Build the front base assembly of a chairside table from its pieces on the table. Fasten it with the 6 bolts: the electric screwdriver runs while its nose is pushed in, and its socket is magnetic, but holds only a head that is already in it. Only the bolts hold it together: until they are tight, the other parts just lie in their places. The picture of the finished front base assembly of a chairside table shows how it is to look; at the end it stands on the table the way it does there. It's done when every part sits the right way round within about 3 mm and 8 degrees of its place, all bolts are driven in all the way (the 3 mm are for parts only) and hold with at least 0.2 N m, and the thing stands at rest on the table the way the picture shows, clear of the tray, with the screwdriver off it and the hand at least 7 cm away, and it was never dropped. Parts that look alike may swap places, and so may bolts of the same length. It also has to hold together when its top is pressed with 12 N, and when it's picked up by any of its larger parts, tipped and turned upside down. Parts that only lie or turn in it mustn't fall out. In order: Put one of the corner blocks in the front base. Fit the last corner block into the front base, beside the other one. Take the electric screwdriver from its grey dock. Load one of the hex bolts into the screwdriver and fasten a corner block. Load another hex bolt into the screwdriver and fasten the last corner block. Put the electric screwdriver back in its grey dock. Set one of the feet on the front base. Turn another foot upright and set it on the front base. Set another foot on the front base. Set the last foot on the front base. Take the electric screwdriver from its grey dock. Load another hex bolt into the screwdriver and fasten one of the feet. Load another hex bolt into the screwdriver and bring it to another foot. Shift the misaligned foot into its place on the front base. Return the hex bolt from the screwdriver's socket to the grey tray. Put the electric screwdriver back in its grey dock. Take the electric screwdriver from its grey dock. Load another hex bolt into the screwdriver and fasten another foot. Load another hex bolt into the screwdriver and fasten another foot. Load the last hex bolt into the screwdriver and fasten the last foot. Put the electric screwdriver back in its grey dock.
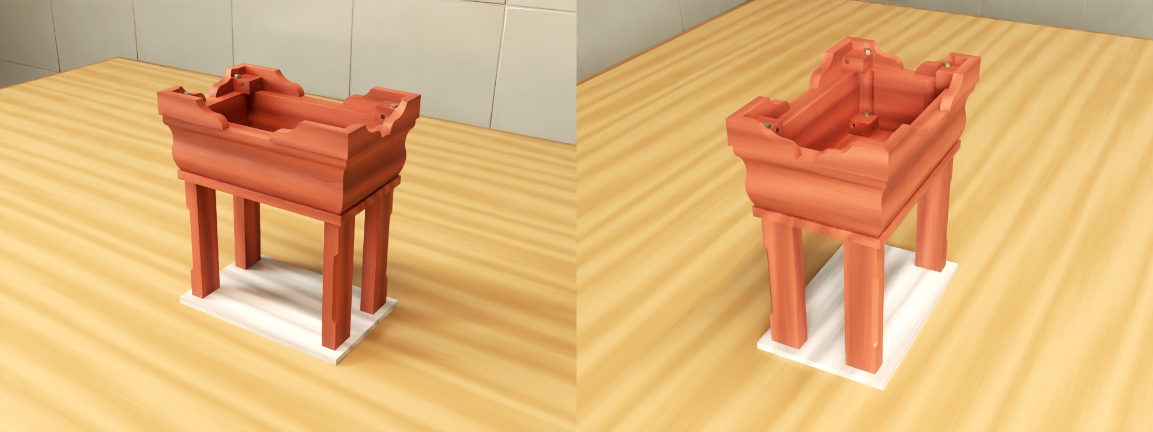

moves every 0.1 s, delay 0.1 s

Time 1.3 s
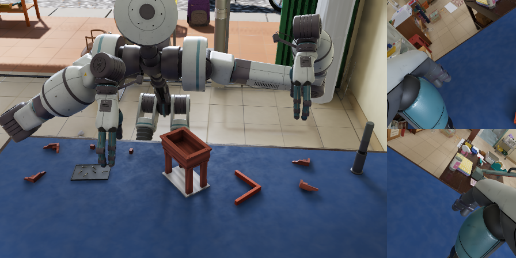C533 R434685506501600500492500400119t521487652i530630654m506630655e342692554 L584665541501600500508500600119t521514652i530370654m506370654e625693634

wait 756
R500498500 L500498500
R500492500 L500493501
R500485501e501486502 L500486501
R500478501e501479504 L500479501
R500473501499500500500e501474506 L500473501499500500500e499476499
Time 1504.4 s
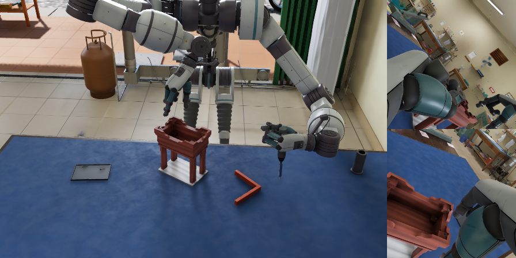C533 R482698591492600496429492430074t522495654i521626654m508554593e401601610 L560703559419496558558507581000t547420626i530448580m507450580e644726657

Ri500503499 Li499500500
hold
hold
Lm500500499
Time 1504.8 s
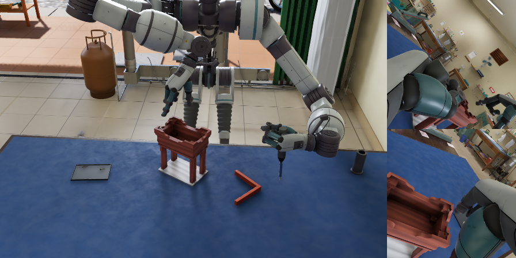C533 R482698591492600496429492430084t522487652i522628653m508554593e401601610 L560703559419496558558507581000t546420626i529448580m507450580e644726657

hold
Li501500499
Lt499498499
hold
hold
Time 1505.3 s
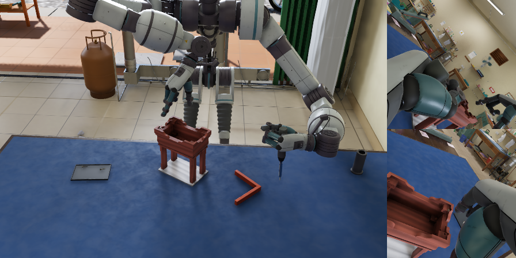C533 R482698591492600496429492430084t522487652i522628653m508554593e401601610 L560703559419496558558507581000t546420626i530448579m507450580e644726657

Lm500501500
hold
Li500501500
hold
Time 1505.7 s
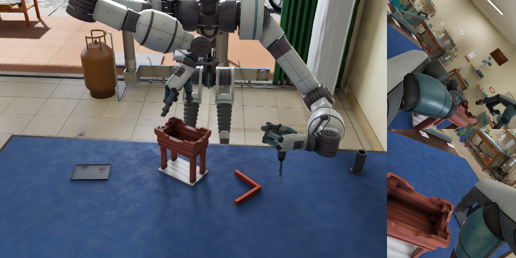C533 R482698591492600496429492430084t522487652i522628653m508554593e401601610 L560703559419496558558507581000t546420626i530448579m507451580e644726657

Rt500502501i500499500
R500496495t500510501i500496501e498495504 L500494500
R499490488502499499500t500513501i500494501 L500487500m501499499e504495497
R498490476505497497500t500514501i500494500 L497480499
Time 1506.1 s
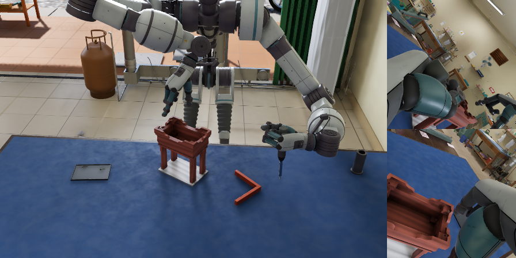C533 R481697589493600497430493429071t522496653i522620656m508554593e401599611 L560702559419496558558507581000t546420626i530448580m508450580e645727657

R497492461507495495500t500511500i500494499 L493475496
R495503454510494492500t500511500i500494498 L486484494
R495503449511493490500t500510499i500493499e475516512 L481485491
R495505448512493487500t500510494i499492500 L478489490m499500500
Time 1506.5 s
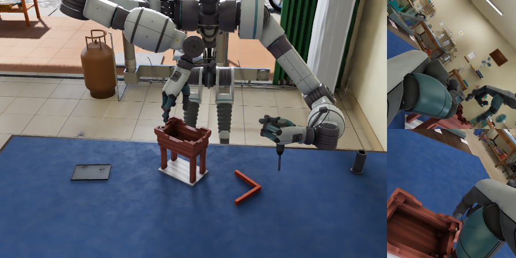C533 R480695572502600510436508424053t522509653i522612654m508554593e392602616 L556694556419496558558507581000t546420626i530448580m508450580e644724653

R496505448512494485500t502511485i500490496e480521508 L477492490
R495506449511495482500t502510482i500489490 L477494489
R494505449508496479500t502506486i502490485e482527507 L476495489
R493506449505497476500t501506494i503492485 L476496489
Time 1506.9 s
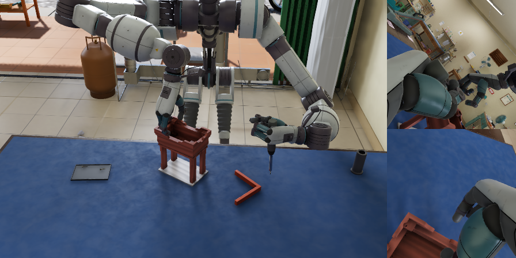C533 R480697552523594526447534423032t524523635i523597645m508554593e385612618 L546691552419496559558507581000t546420626i530448580m507450580e639726646

R494509450501498473500t500508498i502492491 L476498489
R494512453497499472500t500510499i502491496e477541512 L477498489e489498486
R493517457493500471500i501490499 L477499490i500500499
R494521463490499470500t500504500i501490500 L477498490t500498499
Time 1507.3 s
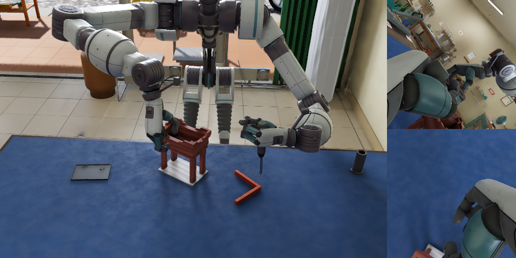C533 R479700532554580526465549420017t524532633i525585635m508554593e378627622 L536691547419496559558507581000t546420626i530448580m507450580e633726640

R494527469487499471500t500504500i501495500e478552519 L476498490
R494530474485498471500t500506500i501495500 L475498489
R495532478484498472500t500501500i500499500e486556518 L476498489t499498498
R495533482485498475500t500499499i501494498m500500498 L479499491
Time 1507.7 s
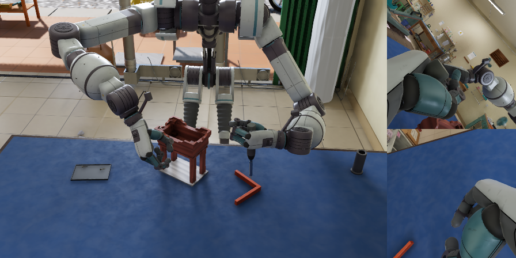C533 R478710521580558516487543411008t524538633i526579635m508554593e371648628 L527690543419496559558507581000t547420626i530448579m507450580e627727634

R497530486487498479500t501506496i502488495m500499496e498557513 L482498493
R498528489488497481500t502514494i503482492e504557511 L485497494i501500500
R500526490489497483500t501515494m500500496 L485498494
R500527490489498484500t501509497i501495498m500500496 L486499494
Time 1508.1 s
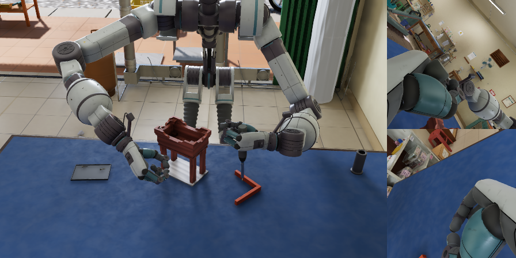C533 R477720515591539512501528404000t525547628i529564629m509554588e373670632 L520690540419496558558507581000t546420626i530448580m507450580e622727630

R501526490490497485500t499494504i498512506m500500503 L486499494
R502527490490496486500t499493505m500500506e528564507 L486498494
R507529488489495485500 L483498493
R513534488488495484500e556573501 L480498491i500501500m501500499
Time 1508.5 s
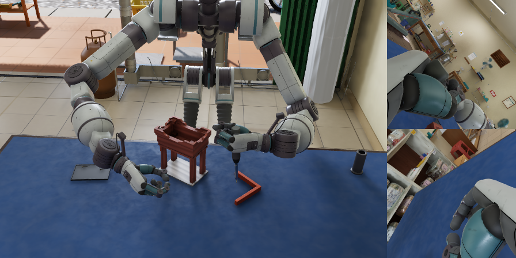C533 R477729510596524513511513401002t524542633i527575635m509554592e384696634 L513689538419496558558507581000t546420626i531448580m507450580e618727627

R519532493491496487500 L477498490t499499499
R522523499495498491500e538540501 L477497488i499500500
R522509502 L477496489
R520506504 L477498491
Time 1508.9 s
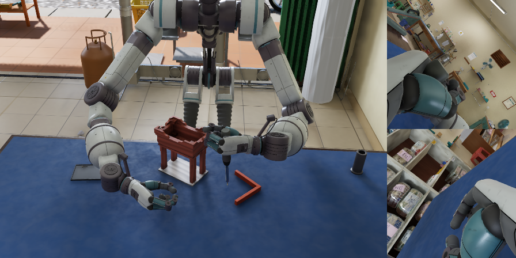C533 R485738508598513516516502401003t524541634i527575635m509554593e400713633 L504689533419496559558507581000t546420626i530448580m508450580e611726621

R512500502 L476497491m499500500
L476498489t500499500e486494486
L476498488
R499501501499500500500 L476498488
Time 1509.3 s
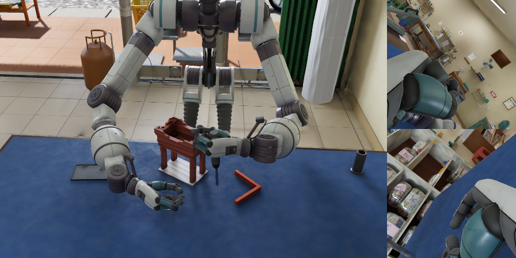C533 R489738509598512516515502401003t524541634i527575635m509554593e401714633 L494688529419496559558507581000t546420626i529448580m507450580e604724616

L477497489
L477497490i501501500
L476497490
L476498490t500498499
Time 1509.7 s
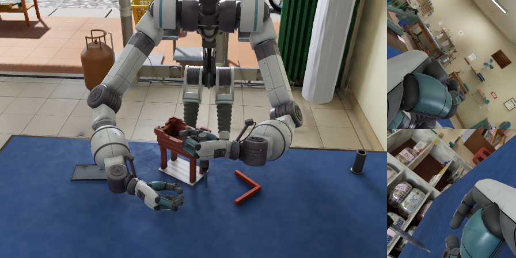C533 R489739509598513516516501401003t524541634i527575635m509554593e401715633 L485687525419496559558507581000t547420627i530448580m507450580e595723611

L479497490t500499499
L484498493m501500499
L491498496i500500499
L497499499
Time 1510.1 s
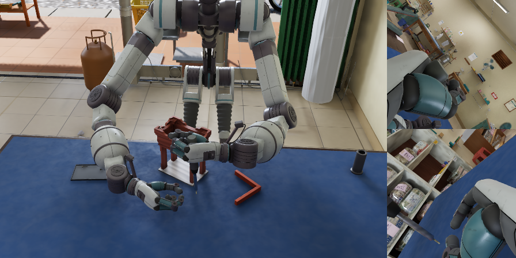C533 R488739509598513516515501401003t524541634i527575635m509554593e401715633 L478686521419496558558507581000t547421627i530448580m508450580e589721608

hold
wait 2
Lt499499499m500500499
hold
hold
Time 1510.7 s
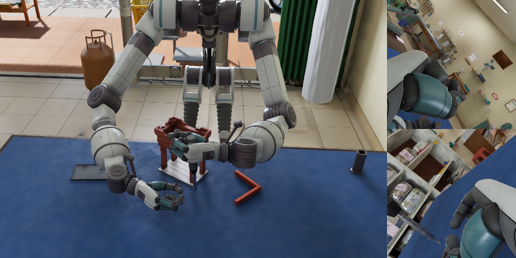C533 R488739509598513516515501401003t524541634i527575635m509554593e401715633 L478687521419496558558507581000t547421626i530448579m508450580e589721608

Li500499500m499499500
hold
Lt499498499
Lm500500499
hold
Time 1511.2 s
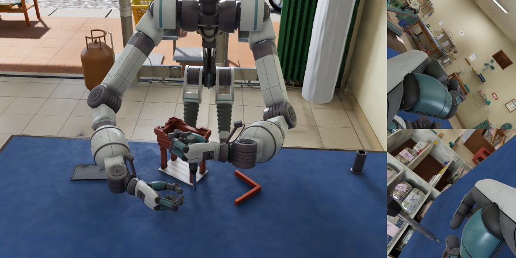C533 R488739509598513516515501401003t524541634i527575635m509554593e401715633 L478687521419496558558507581000t546420626i530447580m507450580e589721608

hold
hold
Li499501500
hold
hold
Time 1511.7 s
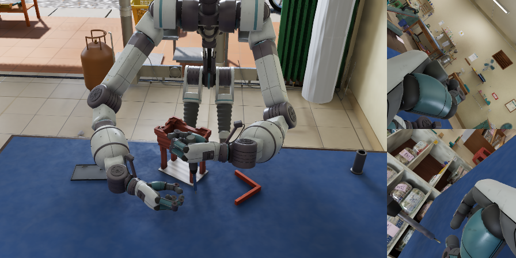C533 R488739509598513516515501401003t524541634i527575635m509554593e401715633 L478687521419496558558507581000t546420626i529448580m507450580e589721608

Li500500499
Lm501500499
Li501500499
Lm501501500
hold
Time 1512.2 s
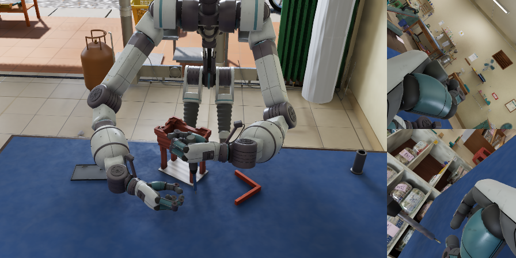C533 R488739509598513516515501401003t524541634i527575635m509554593e401715633 L478687521419496558558507581000t546420626i530448580m508450580e589721608

hold
Lm500500499
hold
Lm499500499
hold
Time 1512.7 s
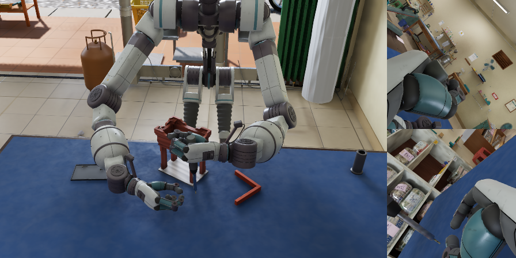C533 R488739509598513516515501401003t524541634i527575635m509554593e401715633 L478687521419496558558507581000t546420626i530448580m508450580e589721608

Li500501500
Lm500499499
Lt499498499
hold
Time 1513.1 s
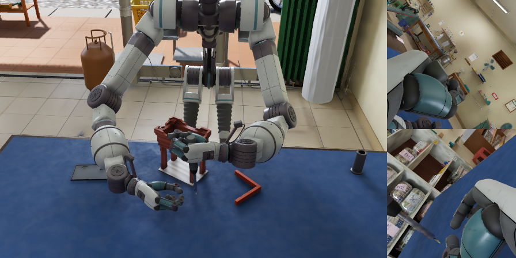C533 R488739509598513516515501401003t524541634i527575635m509554593e401715633 L478687521419496558558507581000t546420626i530448580m507450580e589721608

Lt500499500i500500499
hold
Lt500500499
Lt500499499
hold
Lm500499500
Lm501500500
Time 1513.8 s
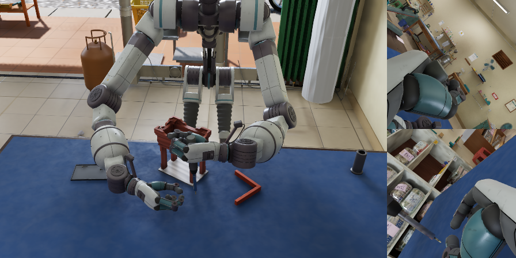C533 R488739509598513516515501401003t524541634i527575635m509554593e401715633 L478687521419496558558507581000t547421627i530448580m507450580e589721608

Lt499498499m501500500
Lm500500499
Lm499500499
hold
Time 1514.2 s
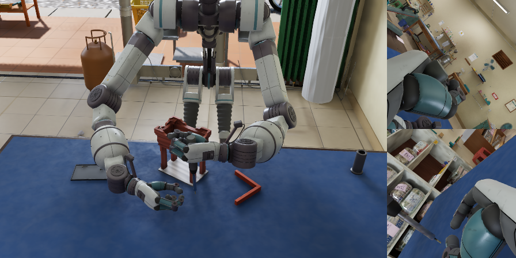C533 R488739509598513516515501401003t524541634i527575635m509554593e401715633 L478687521419496558558507581000t547420627i530448580m508450580e589721608

Lt499498498
hold
hold
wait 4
Lt499498499m501500500
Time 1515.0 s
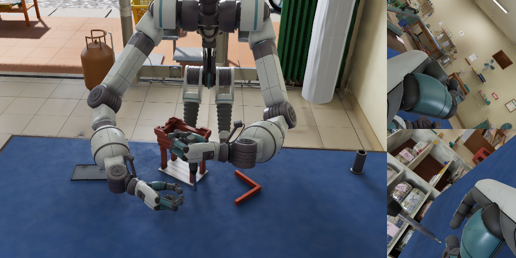C533 R488739509598513516515501401003t524541634i527575635m509554593e401715633 L478687521419496558558507581000t546420626i530448579m507450580e589721608

hold
hold
Li501500500
hold
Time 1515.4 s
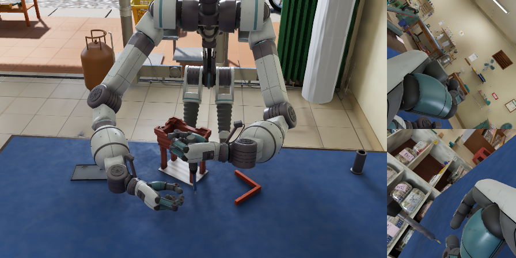C533 R488739509598513516515501401003t524541634i527575635m509554593e401715633 L478687521419496558558507581000t546420626i530448580m508450580e589721608

hold
Lm499500499
hold
hold
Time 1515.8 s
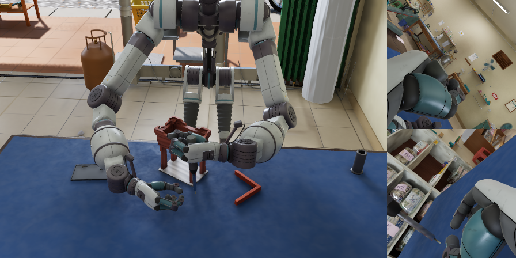C533 R488739509598513516515501401003t524541634i527575635m509554593e401715633 L478687521419496558558507581000t546420626i531448580m507450580e589721608

Li499500500
hold
hold
hold
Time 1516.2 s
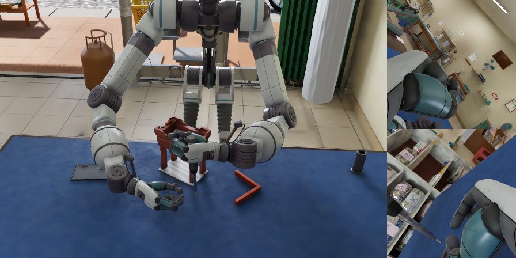C533 R488739509598513516515501401003t524541634i527575635m509554593e401715633 L478687521419496558558507581000t546420626i530448580m507450580e589721608

hold
hold
Lm501500499
Li501501500
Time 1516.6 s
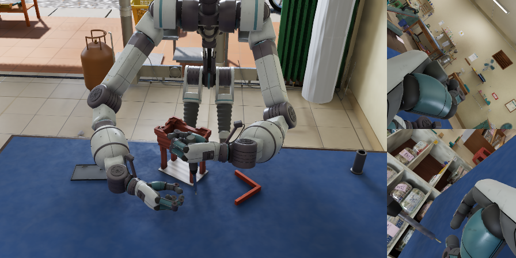C533 R488739509598513516515501401003t524541634i527575635m509554593e401715633 L478687521419496558558507581000t546420626i530448580m507450580e589721608

hold
hold
Li500500499
hold
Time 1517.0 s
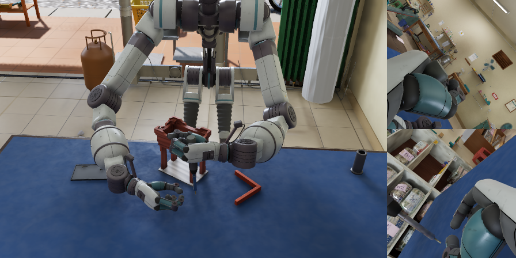C533 R488739509598513516515501401003t524541634i527575635m509554593e401715633 L478687521419496558558507581000t546420626i530448580m508450580e589721608

hold
hold
Lm499500499
Lt500498499
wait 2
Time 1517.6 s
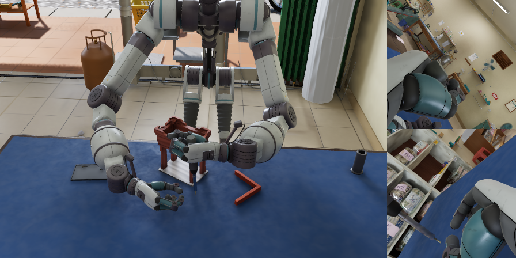C533 R488739509598513516515501401003t524541634i527575635m509554593e401715633 L478687521419496558558507581000t547420626i530448580m507450580e589721608

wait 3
Lm501499500
Lt499498499
hold
hold
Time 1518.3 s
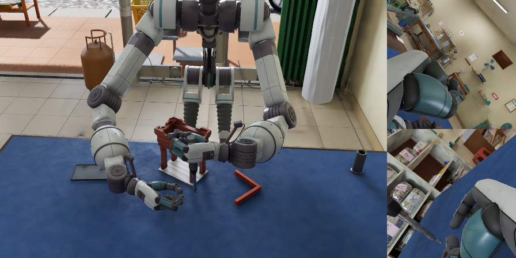C533 R488739509598513516515501401003t524541634i527575635m509554593e401715633 L478687521419496558558507581000t547420626i530448580m508450580e589721608

Li500501500
Lt499497498m500500499
hold
hold
Lt499499499
